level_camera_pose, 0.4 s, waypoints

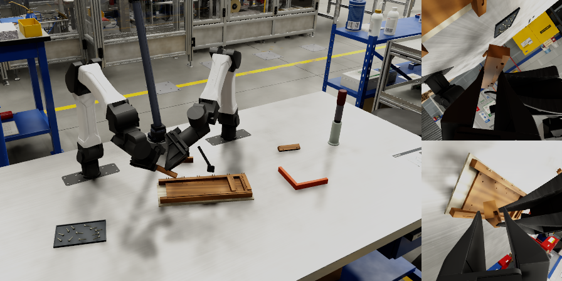R -173 749 1212, 55 75 37, 38 -62 68, 30. L -121 764 1213, -76 41 -50, 6 -73 -68, 21. Camera 873, 1 48 88, 100 -2 0
R457687553555575537538438568030 L470691553424541450506427432021

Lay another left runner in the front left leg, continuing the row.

R456687553555575537538438568030 L470691553424540450506427432011
